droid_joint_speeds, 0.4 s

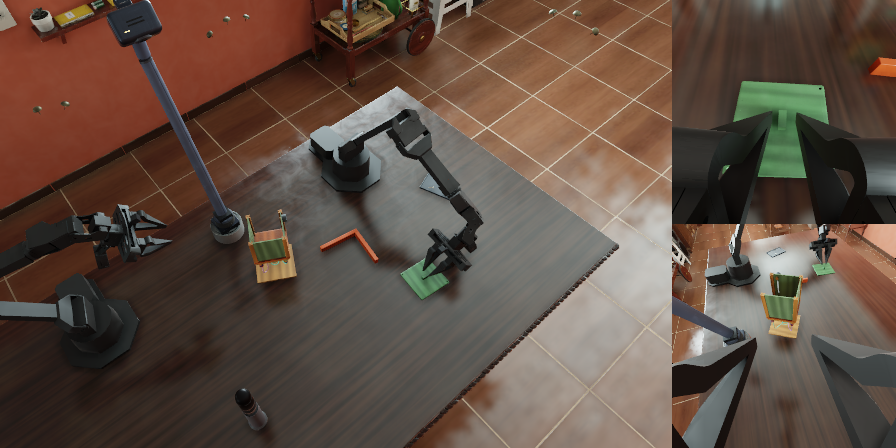R joints 74 -44 121 2 52 -3, 136 -195 323, 20 75 -63, 97 -25 1, 50. L joints -5 38 82 45 77 -119, 532 368 34, -9 -70 -70, -99 12 1, 22. Camera 941 -272 1317, -46 34 -82, 63 77 -3

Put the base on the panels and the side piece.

[0.00, 0.00, 0.00, 0.00, 0.00, 0.00, 0.23, 0.03, 0.04, 0.04, 0.04, -0.08, -0.03, 0.67]
